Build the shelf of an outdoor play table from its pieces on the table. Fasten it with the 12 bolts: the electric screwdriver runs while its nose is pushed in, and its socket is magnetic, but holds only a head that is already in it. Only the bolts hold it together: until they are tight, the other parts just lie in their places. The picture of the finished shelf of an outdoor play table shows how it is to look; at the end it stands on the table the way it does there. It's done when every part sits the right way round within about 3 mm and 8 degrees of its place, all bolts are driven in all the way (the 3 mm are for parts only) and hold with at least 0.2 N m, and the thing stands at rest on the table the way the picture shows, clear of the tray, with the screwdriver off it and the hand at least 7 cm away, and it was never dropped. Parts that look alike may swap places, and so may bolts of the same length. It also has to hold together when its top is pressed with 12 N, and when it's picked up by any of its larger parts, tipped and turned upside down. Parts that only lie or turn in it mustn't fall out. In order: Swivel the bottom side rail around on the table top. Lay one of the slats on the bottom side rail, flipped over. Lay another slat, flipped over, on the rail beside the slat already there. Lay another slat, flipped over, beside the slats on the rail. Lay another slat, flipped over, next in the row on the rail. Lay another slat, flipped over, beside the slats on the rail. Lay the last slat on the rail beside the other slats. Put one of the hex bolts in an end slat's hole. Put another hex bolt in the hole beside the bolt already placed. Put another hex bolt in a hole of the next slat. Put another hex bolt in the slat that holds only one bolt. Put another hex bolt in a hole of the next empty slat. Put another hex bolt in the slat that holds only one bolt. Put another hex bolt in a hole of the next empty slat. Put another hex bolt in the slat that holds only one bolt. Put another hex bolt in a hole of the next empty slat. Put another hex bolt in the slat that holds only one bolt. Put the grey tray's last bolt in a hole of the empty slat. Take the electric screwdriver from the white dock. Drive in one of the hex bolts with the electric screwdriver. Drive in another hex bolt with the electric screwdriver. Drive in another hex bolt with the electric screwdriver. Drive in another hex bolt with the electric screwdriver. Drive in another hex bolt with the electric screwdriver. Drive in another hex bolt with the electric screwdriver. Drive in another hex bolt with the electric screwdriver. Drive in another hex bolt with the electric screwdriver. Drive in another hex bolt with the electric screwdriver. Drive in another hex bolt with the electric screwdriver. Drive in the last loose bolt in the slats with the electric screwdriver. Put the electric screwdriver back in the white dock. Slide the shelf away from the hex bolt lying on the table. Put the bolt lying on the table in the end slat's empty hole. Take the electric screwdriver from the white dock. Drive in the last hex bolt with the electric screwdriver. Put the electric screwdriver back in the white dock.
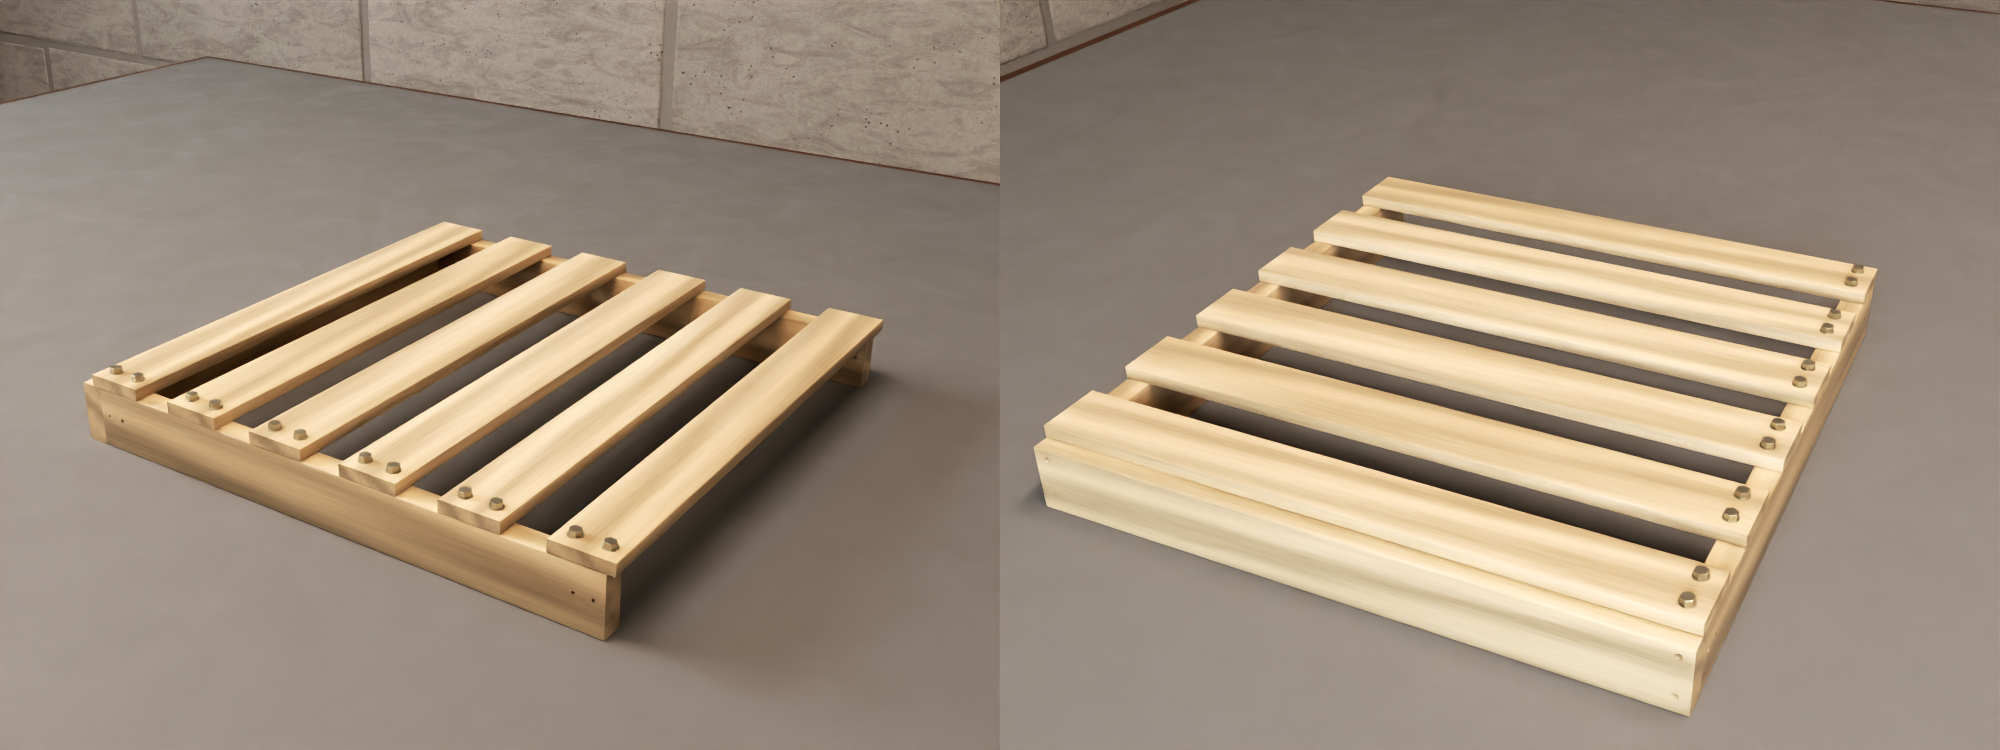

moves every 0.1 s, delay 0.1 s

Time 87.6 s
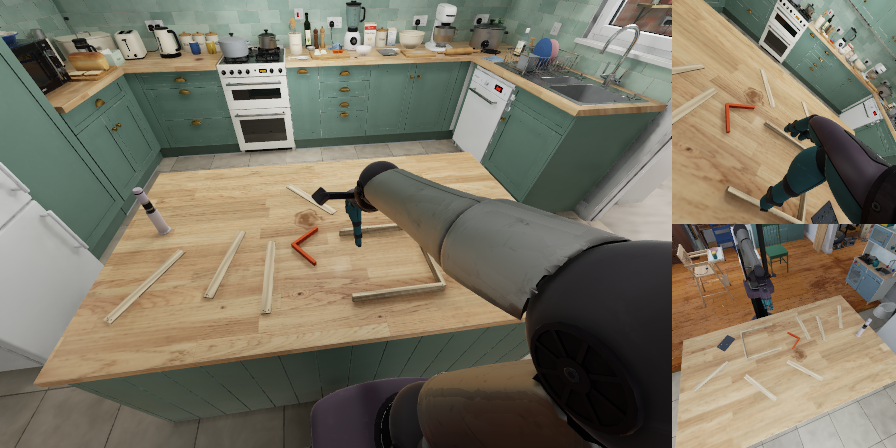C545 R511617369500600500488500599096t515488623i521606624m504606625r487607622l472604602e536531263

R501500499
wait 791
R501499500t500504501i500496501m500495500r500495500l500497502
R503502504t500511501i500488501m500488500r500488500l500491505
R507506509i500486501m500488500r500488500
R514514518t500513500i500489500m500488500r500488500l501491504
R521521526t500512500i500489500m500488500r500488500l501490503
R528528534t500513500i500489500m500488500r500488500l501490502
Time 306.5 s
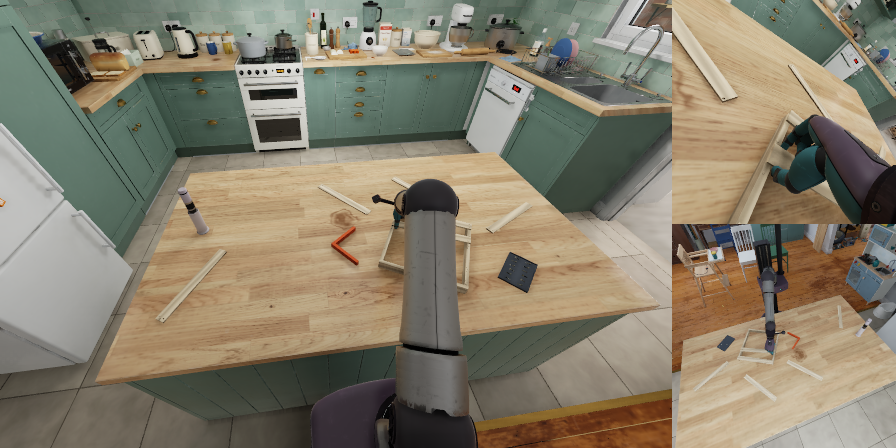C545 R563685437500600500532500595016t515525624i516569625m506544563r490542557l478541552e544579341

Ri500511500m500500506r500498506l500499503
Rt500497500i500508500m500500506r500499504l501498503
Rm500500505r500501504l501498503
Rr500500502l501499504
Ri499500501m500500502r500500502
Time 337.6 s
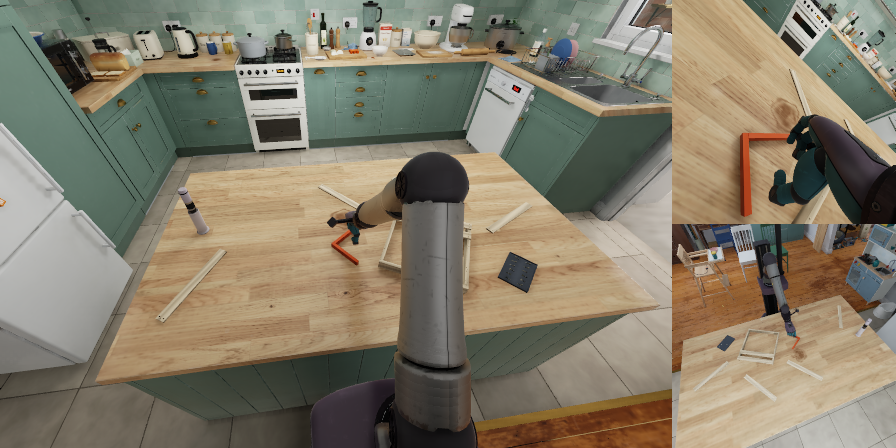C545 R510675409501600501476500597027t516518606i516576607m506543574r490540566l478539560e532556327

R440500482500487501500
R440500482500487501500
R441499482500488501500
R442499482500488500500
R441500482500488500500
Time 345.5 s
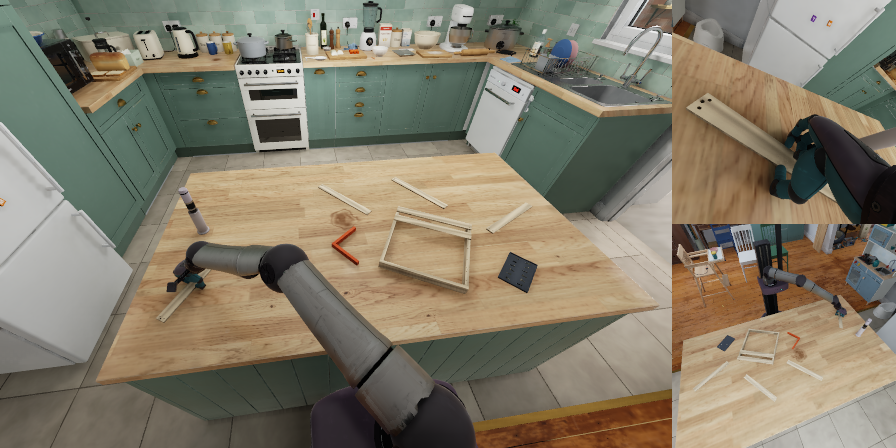C545 R378697372500600500407500538016t517524607i518567608m506543568r490540560l479539555e476608327

Ri502488495m500500497r500501497l500500498
Rm500500497l500501498
hold
Rm500501498r499501499
Rr499501499l500501499
Rm500501499
Rr500501499l500501499
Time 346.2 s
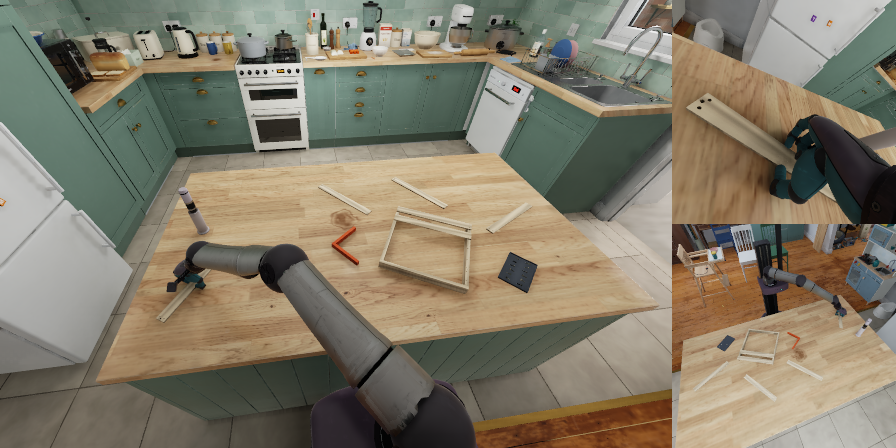C545 R378697372500600500407500538016t517524607i518567608m506545563r490542556l478541551e476608327

Rr500502499
R501498499
R501494499
R501487499
R501477499
R504470499
R509466500500502500500
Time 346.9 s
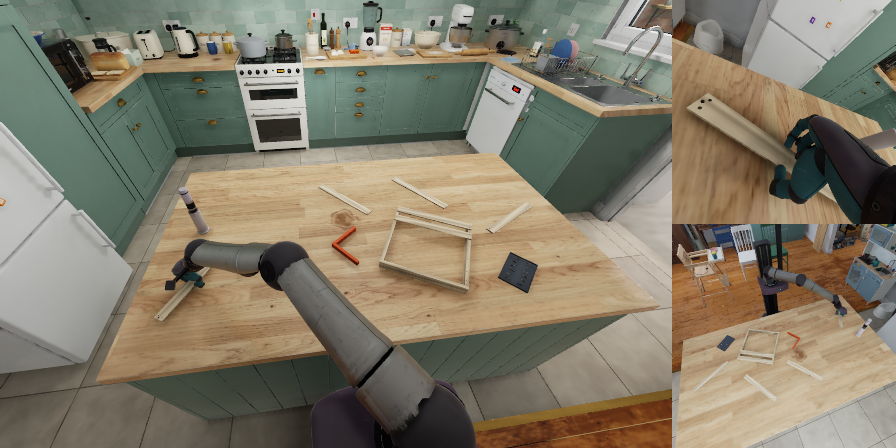C545 R378692372500600500407500538016t517524607i518567608m506545563r490543556l478541551e477603327

R519468503500504500500
R531474506500506500500t500511495
R544481508500509500500
R554486510500511500500
R560489511500512500500
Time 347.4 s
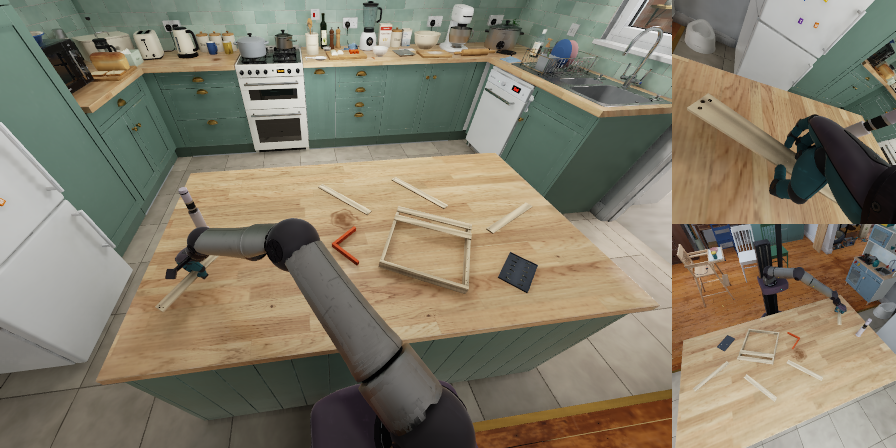C545 R387681374500600501410500544016t517524607i518567608m506545563r490543556l478541551e483588328

R562491512500513500500
R562492512499513499500
R561492512499513499500
R562491513500512499500
R562491512500512500500
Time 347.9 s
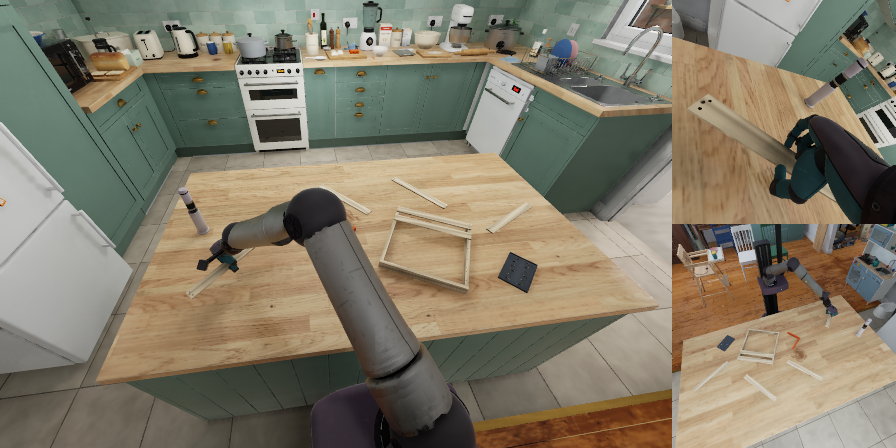C545 R416677380500600500422500562016t517525607i518567608m506545563r490543556l478541551e496567324

R562491512500512500500
R561491511500513500500
R561491511500513499500
R562492511500513499500
R562492511500513500500
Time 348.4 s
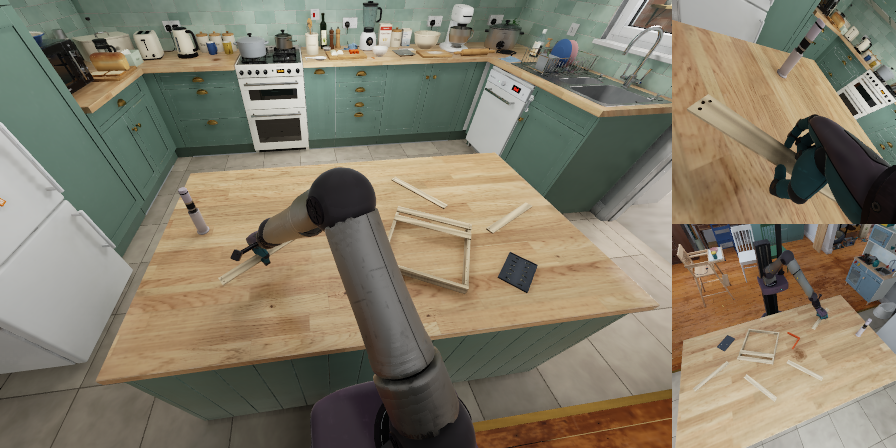C545 R443673385500600501435500576016t517525607i518567608m506545563r490543556l478541551e506557320

R562492511500513500500
R562491511500512500500
R561492511500512499500
R562493511499512500500
R562494512500513500500
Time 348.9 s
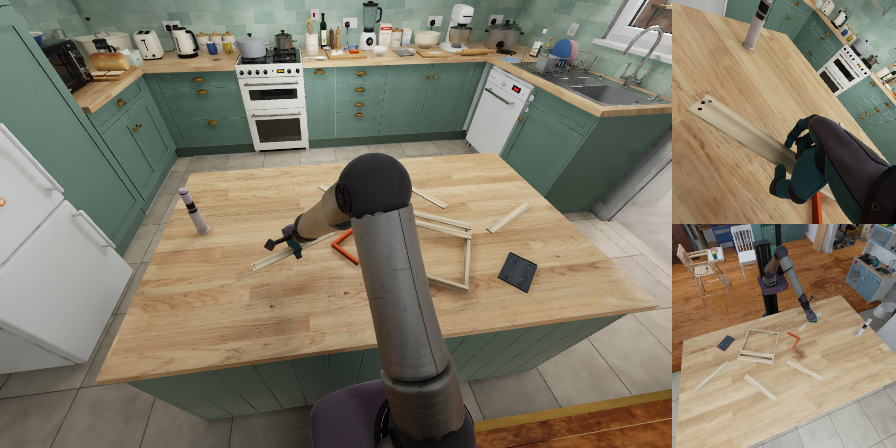C545 R470670391500600501451500587016t517525607i518567608m506545563r490543556l478541551e517551318

R562495513500513500500
R561497513500513499500
R561499512500513499500
R562500512500513500500
R561500512500513500500
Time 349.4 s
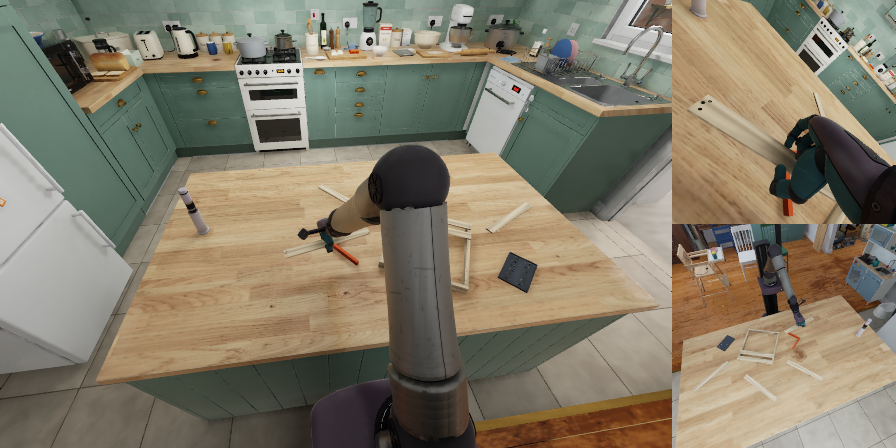C545 R497669397500600500470500595016t517525607i518567608m506545563r490543556l478541551e527549318

R562501512500513500500
R561501512500512500500
R562501511500512500500
R562500511500513500500
R563501511500513499500
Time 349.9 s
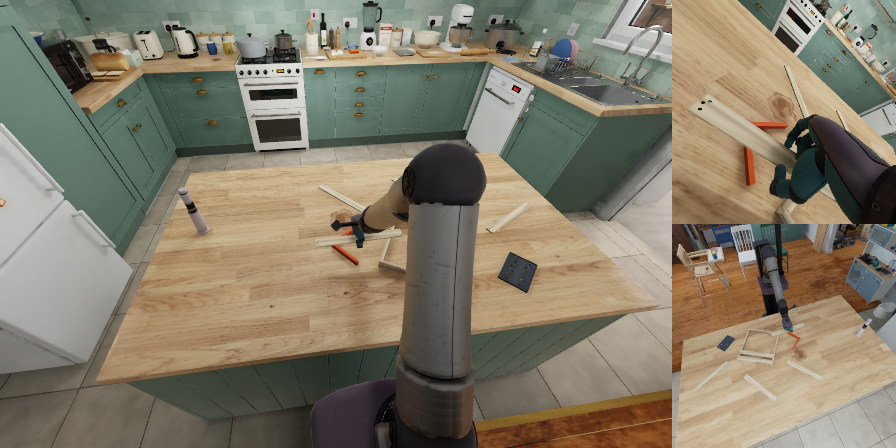C545 R524670402500600500489500599016t517525607i518567608m506545563r490543556l478541551e539550320

R562501512500513499500
R562502512500513500500
R562501512501513500500
R562501511501513500500
R561501511500513500500
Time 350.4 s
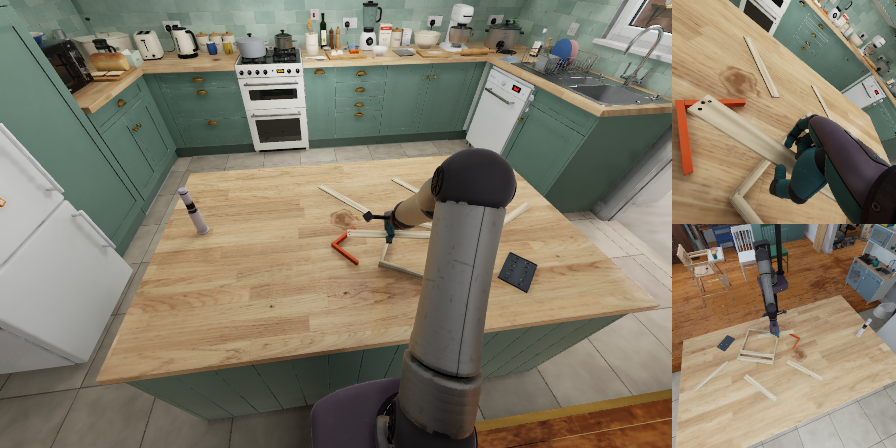C545 R552671407500600500509500600016t517525607i518567608m506545563r490543556l478541551e550553321

R561500512500513500500
R559502512500512499500
R556504511501511499500e523516506
R547509508500510500500
R536513505500508500500
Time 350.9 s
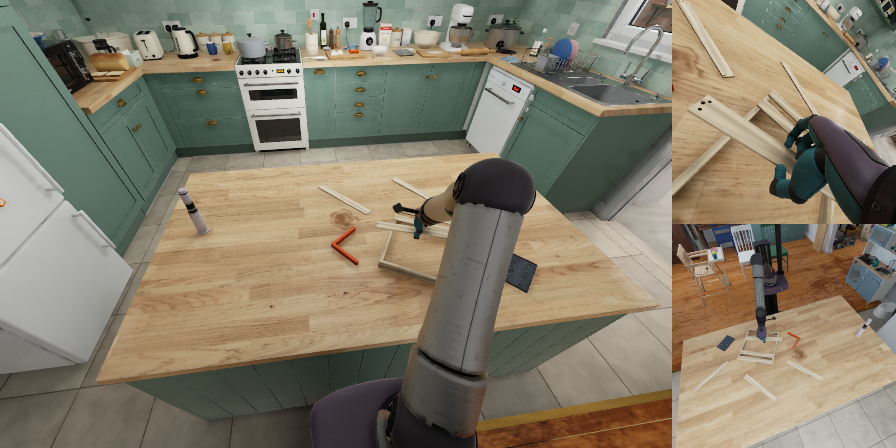C545 R575672413501600500526500597016t517525607i518567608m506545563r490543556l478541551e558558324

R523515503500505500500
R511515501
R504511500
hold
hold
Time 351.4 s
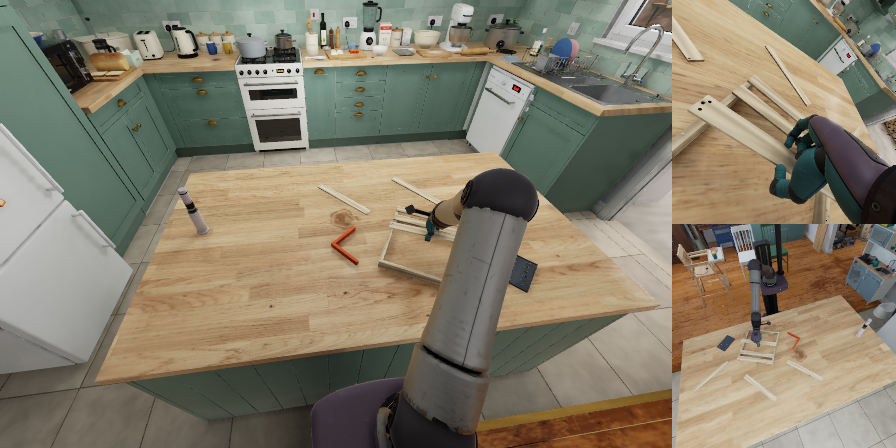C545 R586678414500600500533500594016t517525607i518567608m506545563r490543556l478541551e563564327

hold
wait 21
R499502499
R499506499501500501500
R499511499501500502500
R500515498501500503500
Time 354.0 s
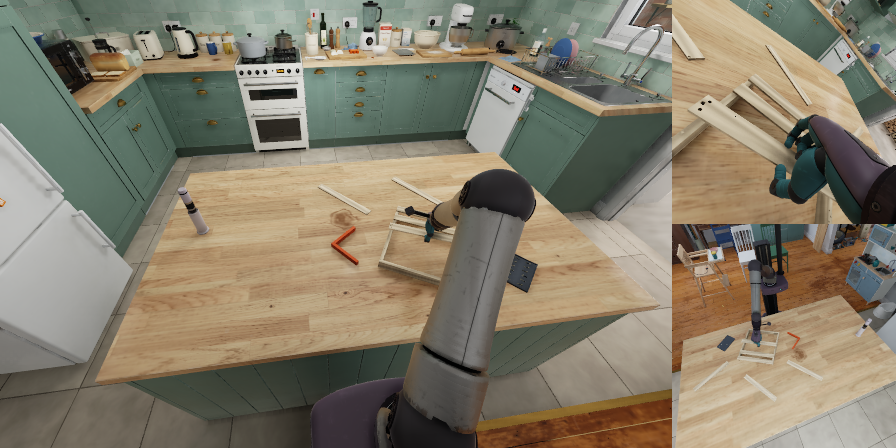C545 R585680414500600500533500594016t517525607i518567608m506545563r490543556l478541551e563565328

R500516499
R500516499
R499513499
R499510499
R499507499
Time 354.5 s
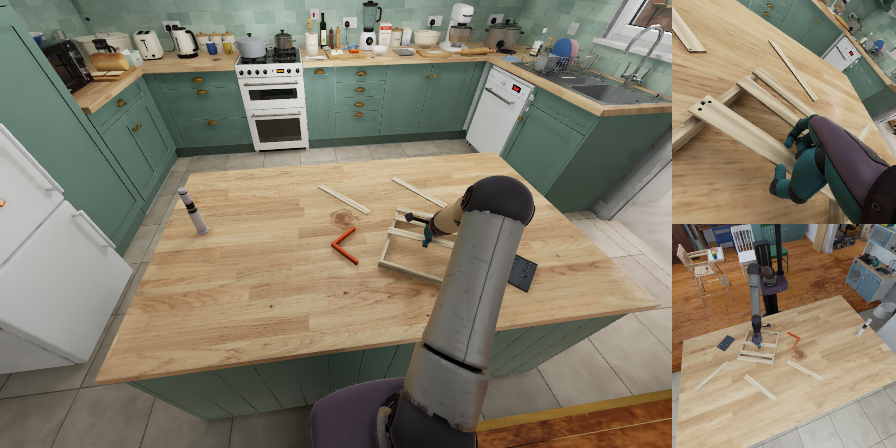C545 R582686415497600501532500595016t517525607i518567608m506545563r490543556l478541551e562569331

hold
R500501499
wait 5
Rt500507497i501492497
Rt500502499i500498499
Rt500498500i500501500
Rt500496501i500504500
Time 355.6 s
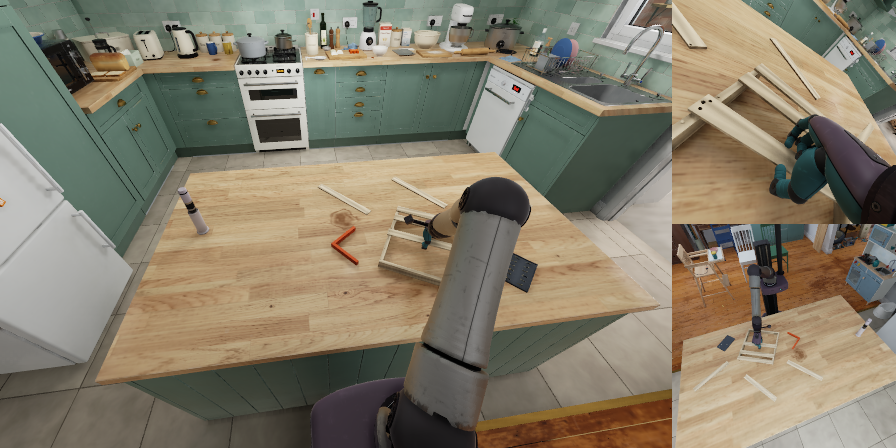C545 R585688414497600501533500594017t517525607i518568608m506545563r490543556l478541551e565570330

Rt499493500i499508500m500500501r500500501l500500501
Rt498493500i499509500m500499505r500497503l500499503
Rt499497499i499505499m500498507r500498506
Rm500499507r500499504l501498505
Rm500500506r500500503l500500503
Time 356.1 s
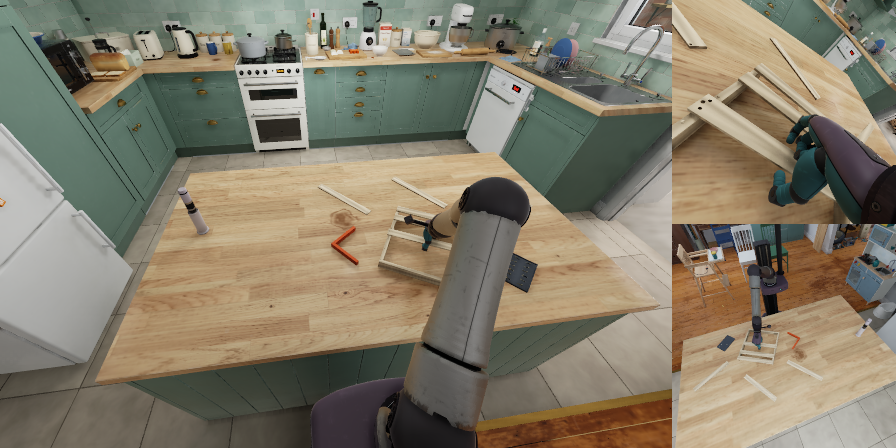C545 R585688414497600501533500594027t516517607i517577608m506543569r490541560l478540554e565570330

Rm500501504r500500502l500500503
Rr500500502l500500502
Rm500500501r500500502
Rm500500501r500500502l500500502
Rr500500502l501500501
Rl501500501
Rr500499501
Rl500499501
hold
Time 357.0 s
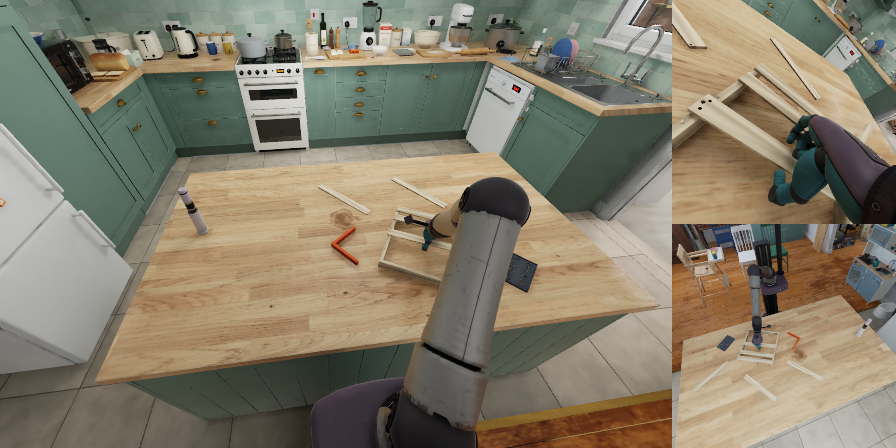C545 R585688414497600501533500594027t516518607i516576607m506544574r490540566l479539560e565570330

hold
R500498499
R500495499
R500491499
R500485500
R500480500
R500478499
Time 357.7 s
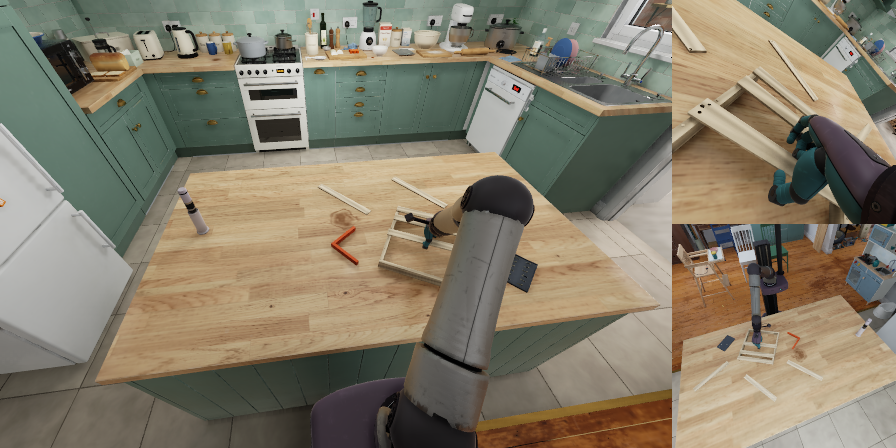C545 R585685414497600501533500594027t516518607i516576607m506544574r490540566l479539560e565568329

R500480499
R499485499
R499491499
hold
R500498499
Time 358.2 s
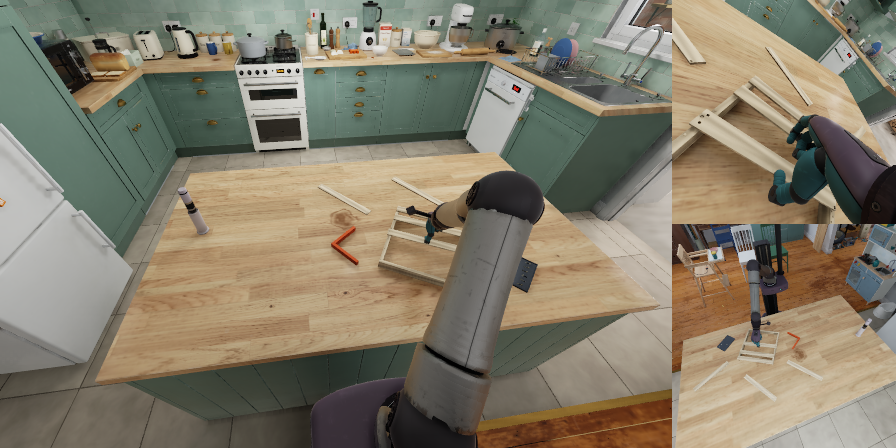C545 R585678414497600501533500594027t516518607i516576607m506544574r490540566l479539560e565564326

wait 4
Rt501498504i499503506
Rt502491512i498512514
Rt500481517i498522516
Rt499475512i500524509
Rt498480504i501514502
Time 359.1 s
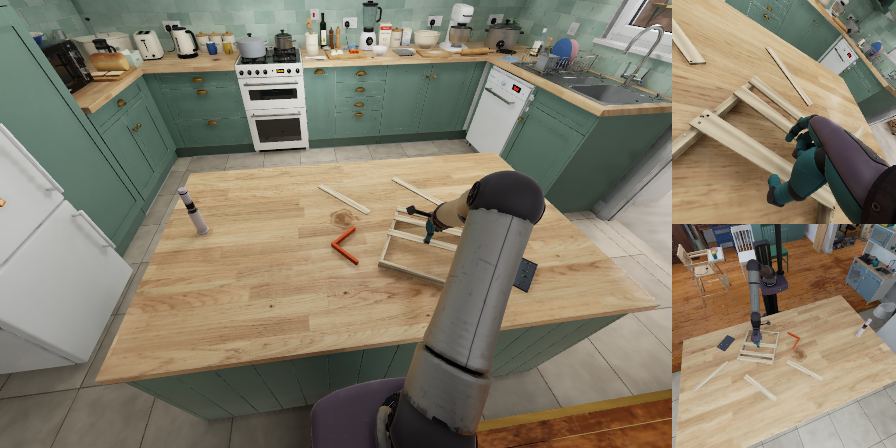C545 R585678414497600501533500594044t518508619i514590622m506544574r490540566l479539560e565564326

Rt498490499i501506499
Rt499496499
hold
Ri500501500
R500499499t500508501i500496501
R505499497t500511502i500489502
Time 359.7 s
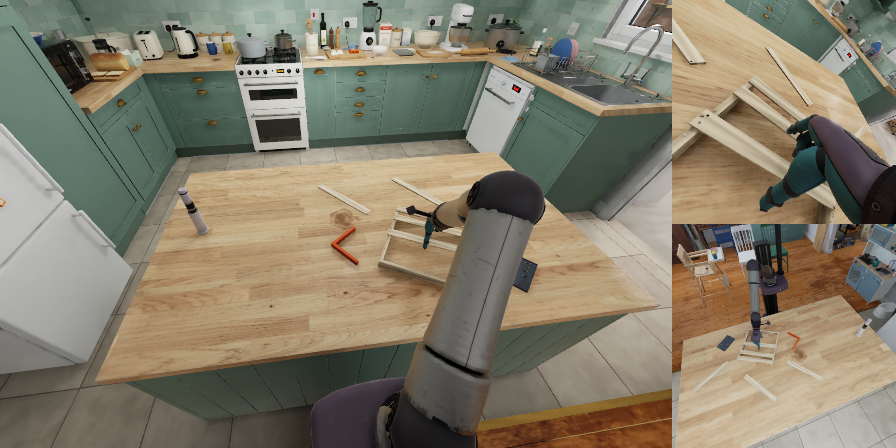C545 R585678414497600501533500594071t515488623i515605624m506544574r490540566l479539560e565564326

R512500495t500514501i500485501
R525501490t500512500i500487500
R536502486500500499500t500510500i500489500
R547502482t500511500i500488500
R552501480500501498500t500504500i500496500
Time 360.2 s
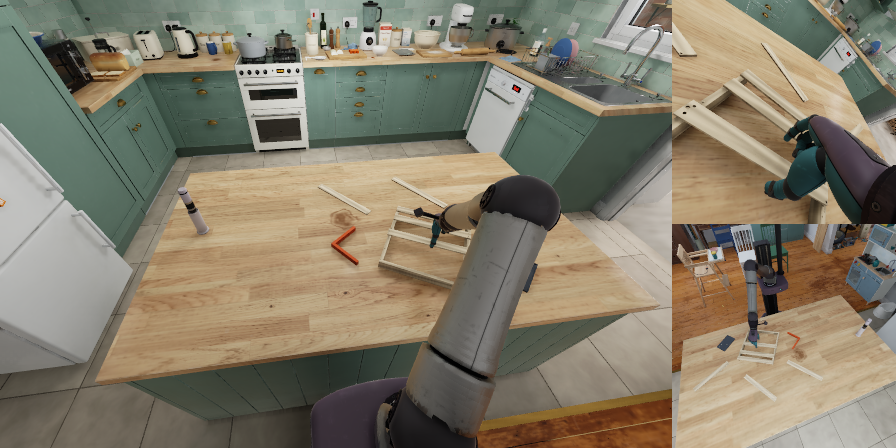C545 R595679411498600501533500594042t515507625i515585625m506544574r490540566l479539560e575565321

R553501480t500515499i501485499m500500498r500501498l500501498
R548501481t502530494i503472494m500500497r500500497l501500497
R538501485500501499500t503541487i505461487m500500497r500500497l501500497
R527500489t499493501i499509502m500500502r500500502l500500501
R514500494i496524506r500500502l500500502
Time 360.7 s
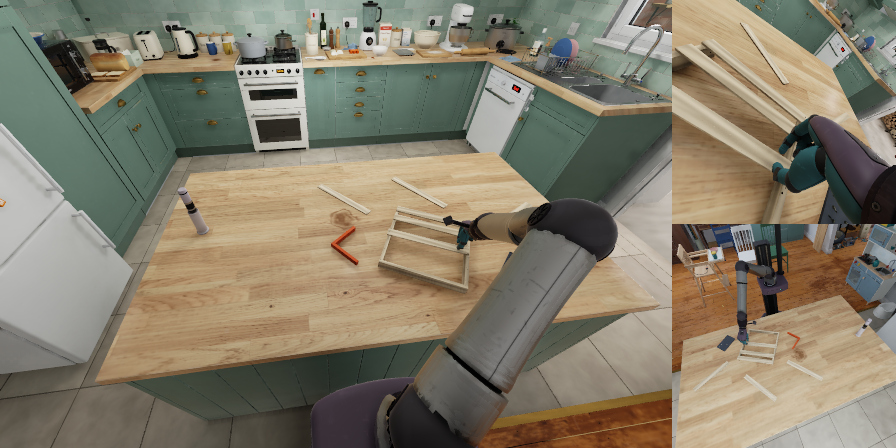C545 R611679405500600500533500594000t517538620i519554620m506544571r490540563l479539557e584568315

Rr500500502
Ri497508500r500500501l500500501
Rt500497500
hold
hold
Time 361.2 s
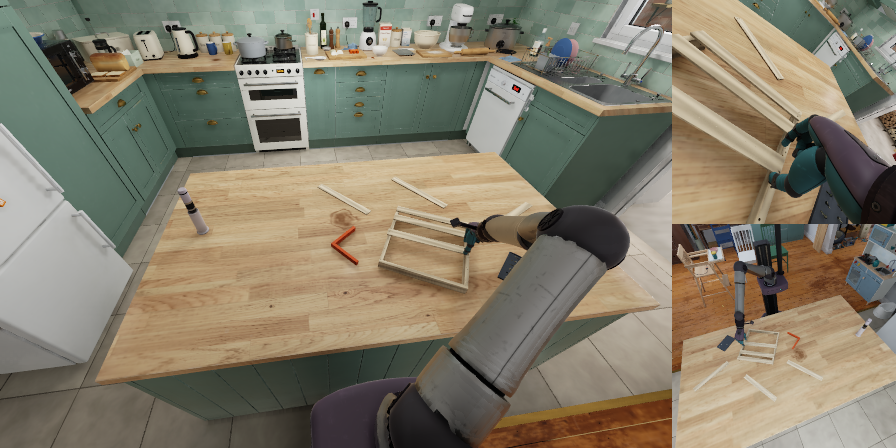C545 R615679404500600500534500594029t515517624i515577625m506544574r490540566l479539559e586569314

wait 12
R499500498
R499501498
R499504499
R499507499
R498510499
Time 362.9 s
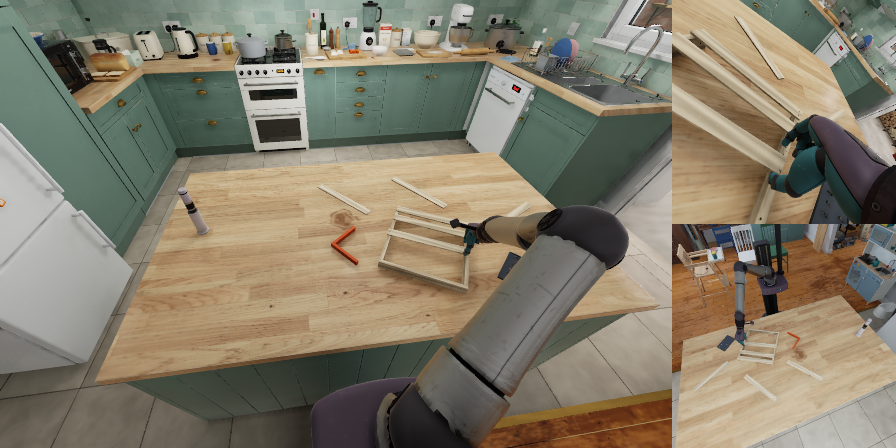C545 R615680404500600500534500594029t515517624i515577625m506544574r490540566l479539560e586569314

R498510499
R499509499
R500506499
R500503499
R499501499
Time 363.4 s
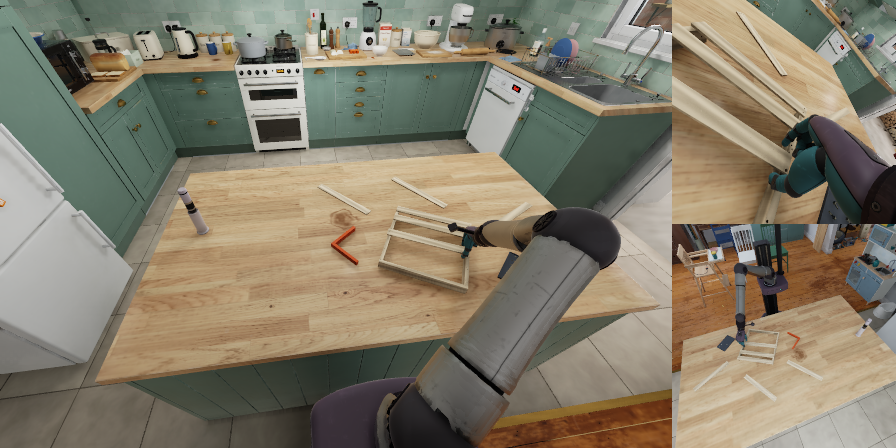C545 R615684404500600500534500594029t515517624i515577625m506544574r490540566l479539560e587572316

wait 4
Rt501502500i500499500
Rt501506500i500495500
Rt500506500
Rt500505500i500495500
Rt500504500i500495500
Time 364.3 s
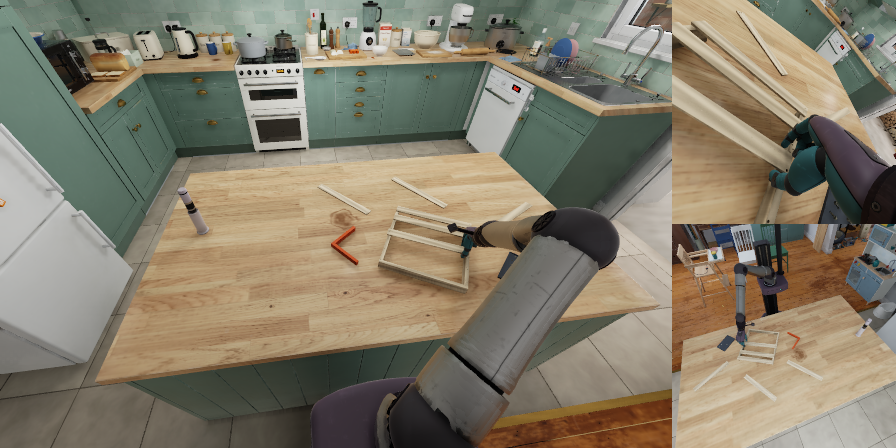C545 R614685404500600500534500594021t515522624i515573625m506544574r490540566l479539560e587572316

Rt500504500i500495500
Rt500504500i500495500
Rt500501500i500499500
Rt500505499i500495499m500500499r500500499l500500499
Rt501508498i501492498m500500497r500500497l501500497
Rt500508498
Rt500508498i501491498m500500497r500500497l501501497
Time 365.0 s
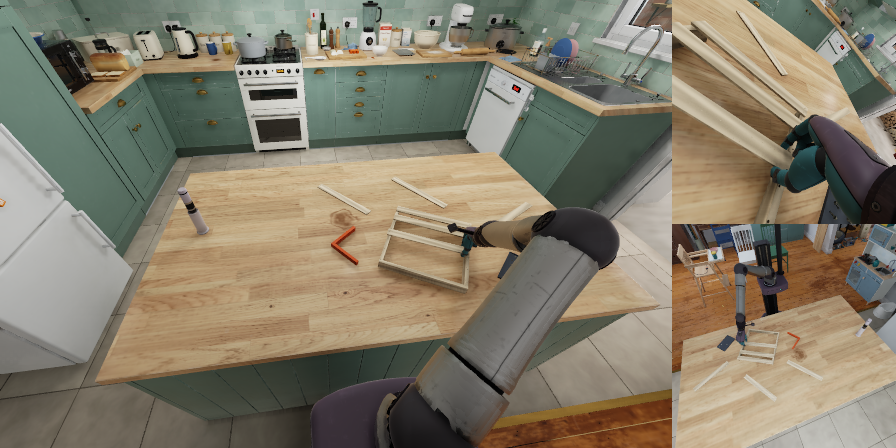C545 R614685404500600500534500594016t515526624i515569625m507544572r490540564l479539558e587572316

Rm500500497r500500497l500500498
Rm500500497l500500498
Rm500500497r500500497l500500498
Rm500500497l500501498
Rm500500497r500501498l500501498
Rm500500497r500501498l500501498
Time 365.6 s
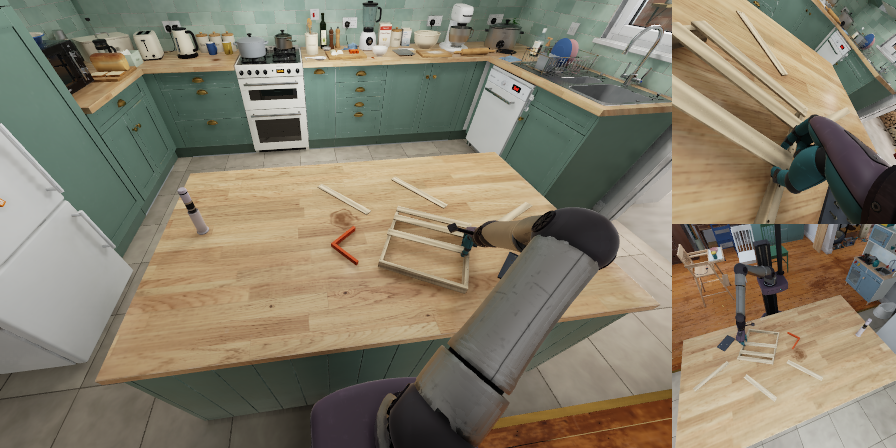C545 R614685404500600500534500594016t515526624i515569625m507544567r490540559l479540553e587572316

hold
R499496499m500501498r500501499l500501499
R499493499500500501500
R499484499r499501499
R498475500501500502500r499501499
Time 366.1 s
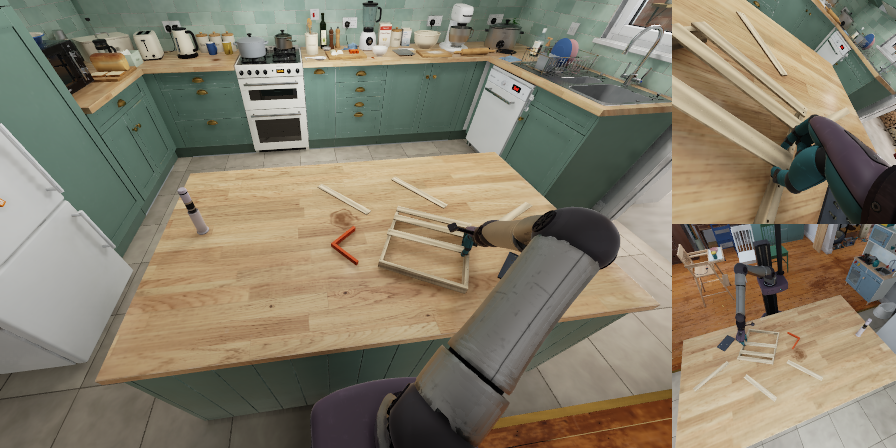C545 R614683403500600500534500594016t515526624i515569625m507545564r490541557l478541552e587571315

R496463501501500503500
R493455501501499505500
R490448503502499506500r500501500
R486445504502500506500
R482445505502500506500
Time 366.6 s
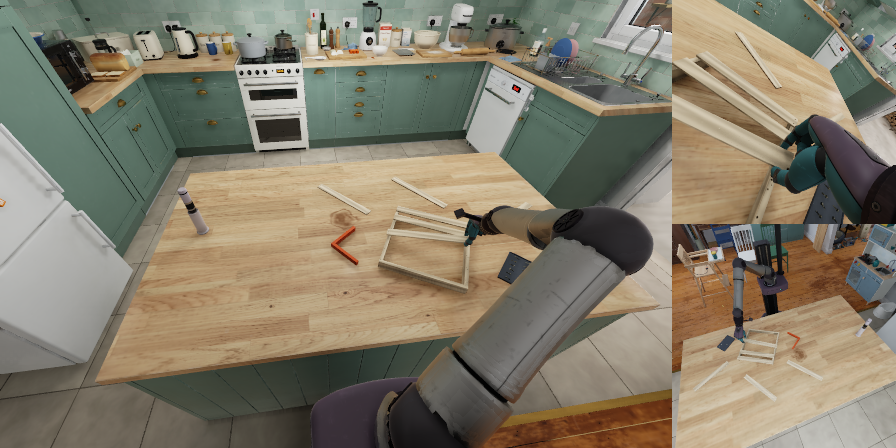C545 R612666405493600502534500594016t515526624i515569625m507545563r490542557l478541552e586563306

R477446506502500506500
R474448507502500506500
R471450508502500506500
R468452510502500506500
R465454511502500506500
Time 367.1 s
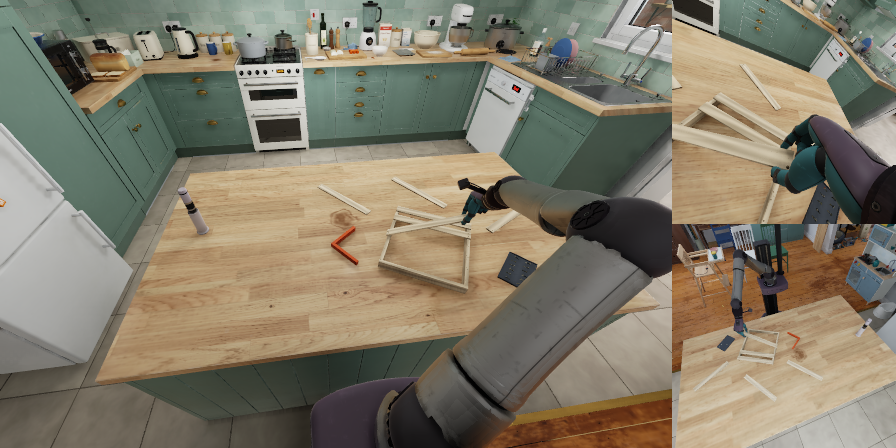C545 R602645408486599505534500594016t515526624i515569625m507545563r490543557l478542552e581555302

R462457512503500506500
R459461513503500506500
R456465515502500507500e486491501
R454468516502500506500
R452472517502499506500
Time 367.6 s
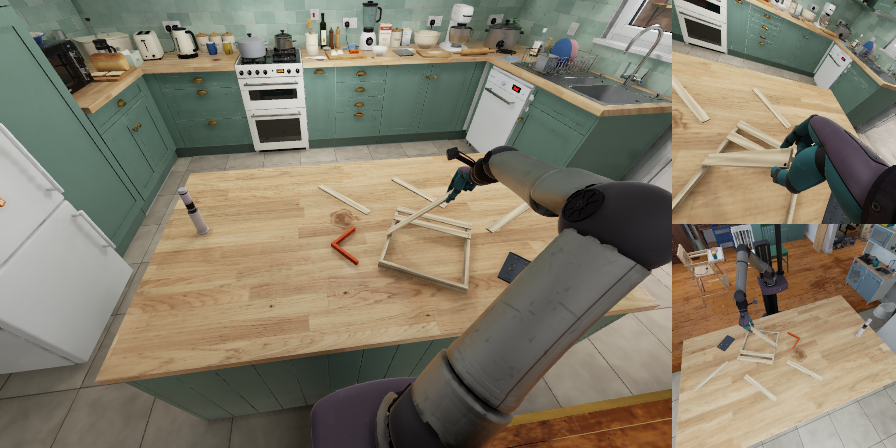C545 R585627414477597509534500594016t515526624i515569625m507545563r490543557l478541552e574548300

R451476517502500506500
R452480517502500506500
R455483516502500506500t501508499
R470485510
R490485503
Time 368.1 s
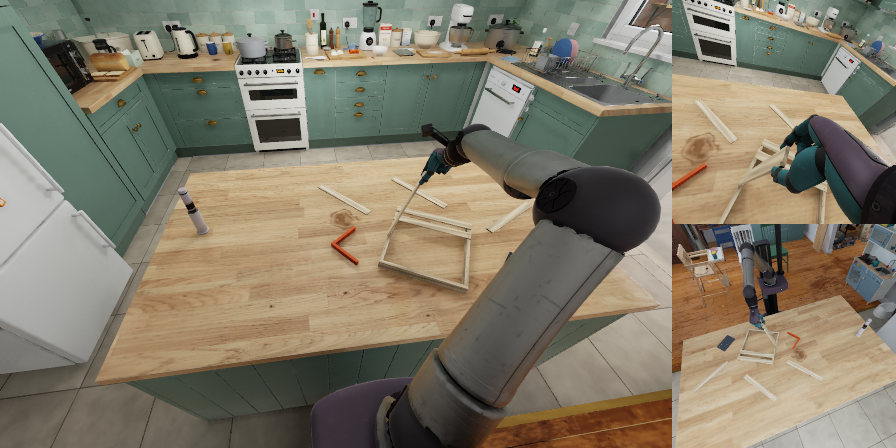C545 R567617421468594511534500594014t515527624i515567625m507545563r490543557l478542552e569547302

R515486493500500499500i501493498
R535487486499500496500t501507498
R549490481498500493500
R554492479497500491500
R556496479496500489500
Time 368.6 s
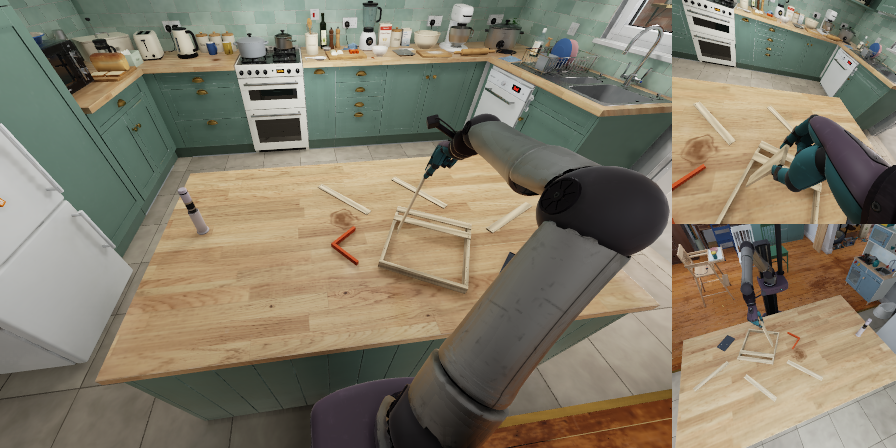C545 R576611417472595510534500594011t515529624i516565625m507545563r490543557l478542552e571545299

R556498479495500488500e510502492
R556499479495500487500
R556499479495500487500
R554498479496500487500
R553498480496500487500
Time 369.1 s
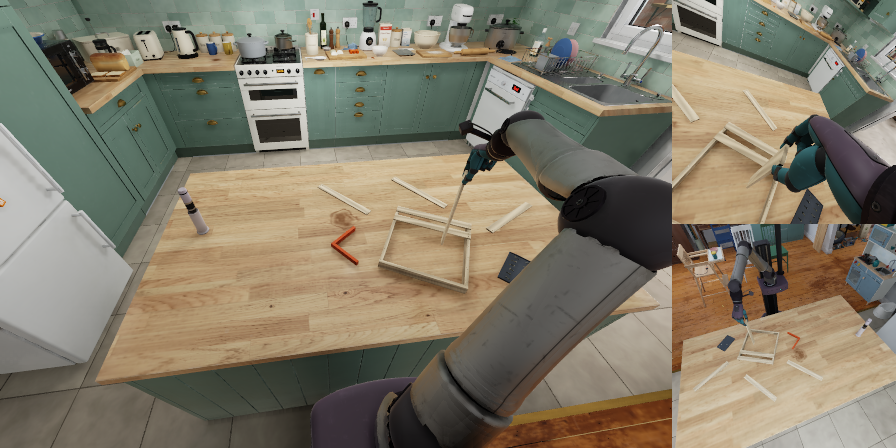C545 R598610410490599503534500594011t515529624i516565625m507545563r490543557l478542552e571545297

R550499481496500488500
R545501483496500490500
R538503485497500492500
R531503487498500493500
R523502490498500495500
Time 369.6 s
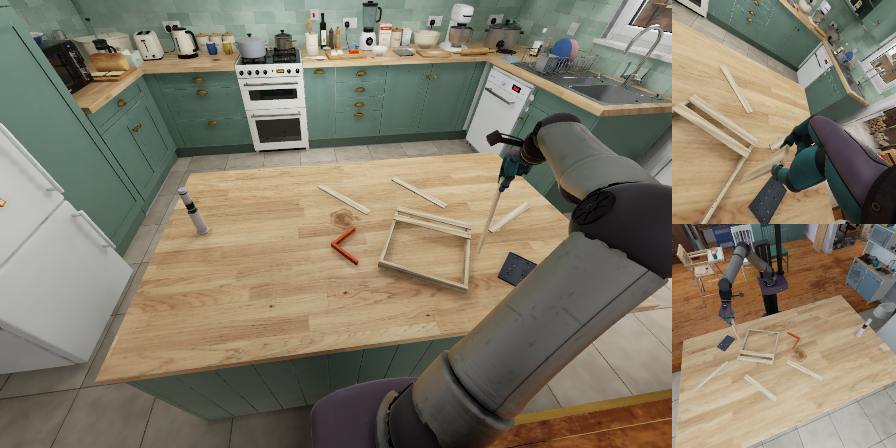C545 R618611403505600498533500594011t516529624i516565625m507545563r490543557l478542552e574547296

R515501493499500496500
R507500496
Ri500494499
R500499498
hold
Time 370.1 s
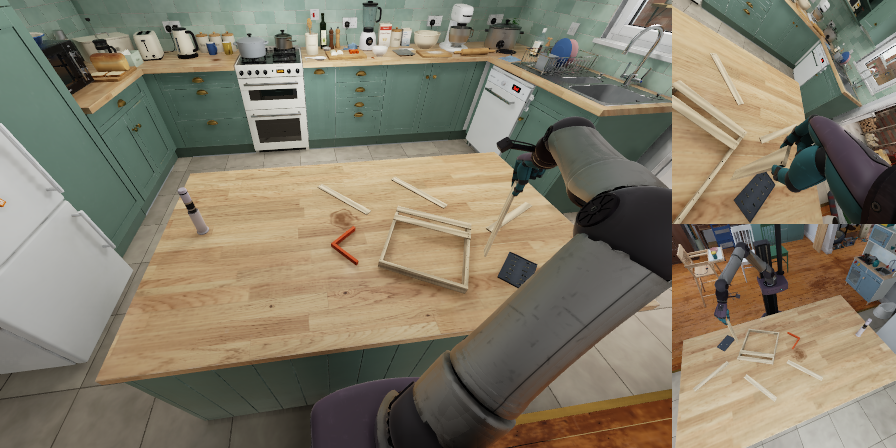C545 R625611400510599497533500594011t516529624i515565625m507545563r490543557l478542552e575547296

Ri501493499
hold
hold
hold
hold
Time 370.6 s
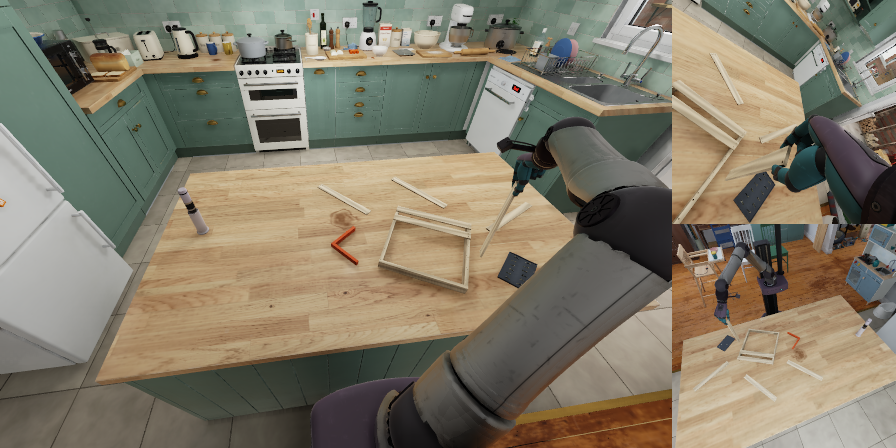C545 R625612400510599497534500594011t516529624i515566625m507545563r490543557l478542552e575547296

Rt500506499
hold
R499502499
R499507499i501493498
R498514499
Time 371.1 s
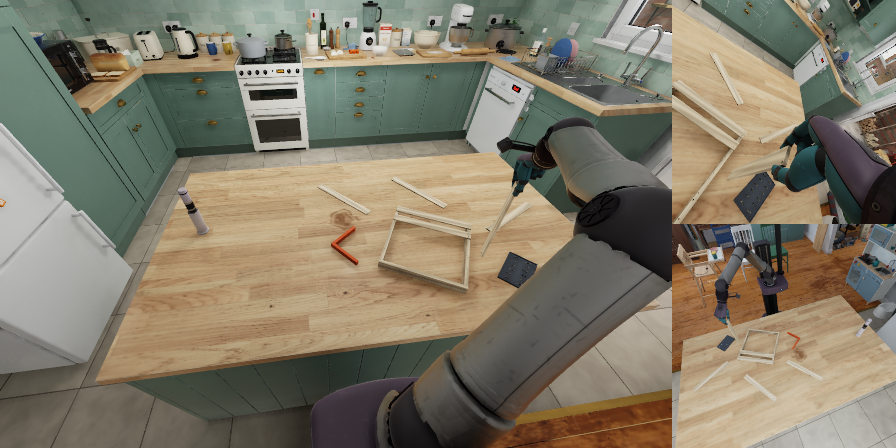C545 R625612400510599497534500594011t515529624i515565625m507545563r490543557l478542552e575547296

R496518500
R490518501
R482515504
R471511508e492497505
R462507512500500501500
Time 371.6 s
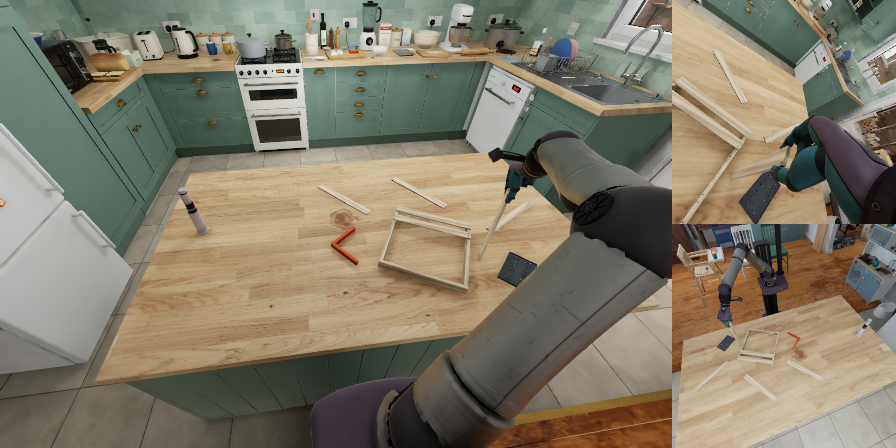C545 R621620401510599497534500594011t515528624i515565625m507545563r490543557l478542552e574547298

R455505515501500502500
R451506516501500502500
R450509516501500502500
R450513516501500502500
R451517515501500503500
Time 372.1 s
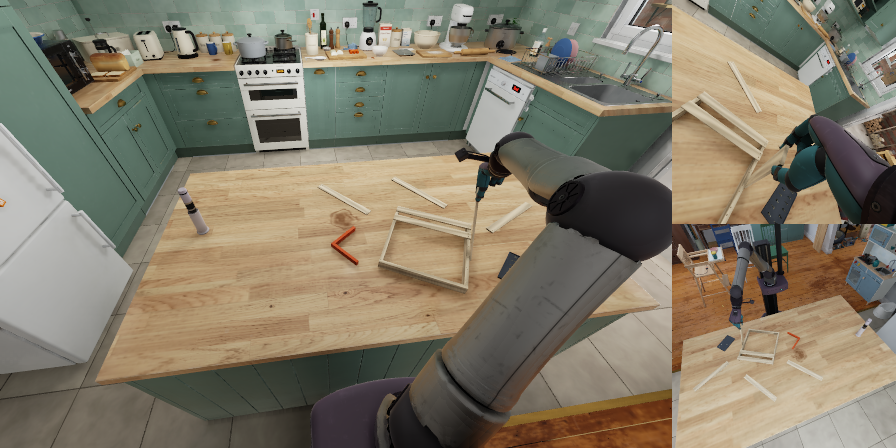C545 R601624408507600497534500594011t515528624i515565625m507545563r490543557l478542552e566545302

R453520515
R455524514501500502500
R457528514501500502500
R459531513501500503500
R461534513501500503500
